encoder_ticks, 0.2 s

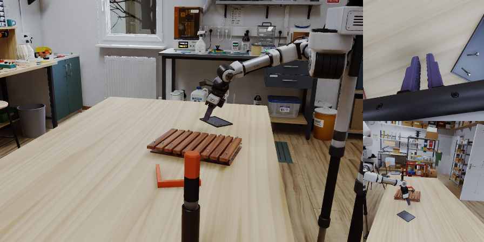R joints 95 94 -107 116 -108 57 39, 656 -286 57, 35 -8 -93, -20 -98 2, 12. Torso joints 636. Base. Camera 547 1205 494, 14 -95 -29, -99 -15 1
3125,3118,835,3372,814,2696,2492,12,636,0,0,2048

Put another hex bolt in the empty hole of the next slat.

3175,3109,828,3367,837,2622,2333,12,636,0,0,2048
